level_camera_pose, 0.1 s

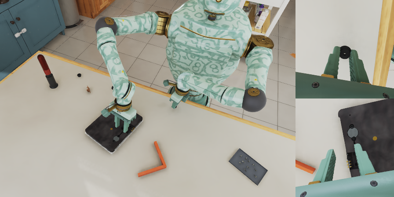R -83 788 471, -8 98 -21, -82 5 57, 36. L 186 869 665, -10 99 5, 60 2 80, 19. Base. Camera 1671, 3 78 63, 100 -4 0
R479697368492598479418505557036 L546717416490599505560502580019 B500500500

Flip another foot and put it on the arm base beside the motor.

R488697371516594470419530550036 L546708416468594514556506583016
